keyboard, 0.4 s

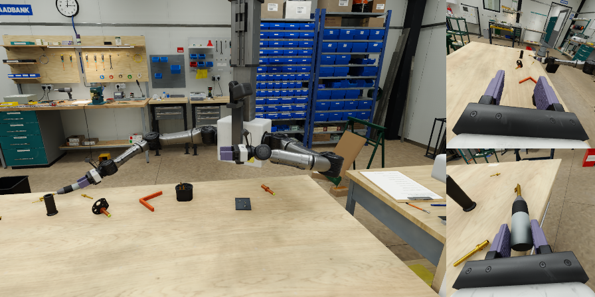R -812 646 1331, -77 33 -55, -58 1 81, 37. L -4 379 1073, -100 -1 -5, -5 0 100, 56. Base. Camera 689, 0 32 95, 100 1 0

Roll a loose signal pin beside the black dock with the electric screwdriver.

R> d6 s9 x37
